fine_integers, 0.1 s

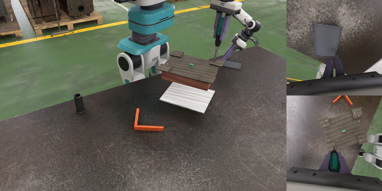R 531 -71 323, -1 -4 -100, -99 13 0, 27. L 434 242 44, -40 -31 -86, 60 -80 1, 8. Base. Camera 1045 -1125 802, -56 58 -59, 72 69 0
53096,-7101,32328,20448,-23412,394,2679,43417,24178,4392,27310,9131,-7328,800,0,0,0

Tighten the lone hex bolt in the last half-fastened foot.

53091,-7101,32380,20466,-23390,371,0,43415,24201,4362,27308,9130,-7324,900,-3,-6,-4
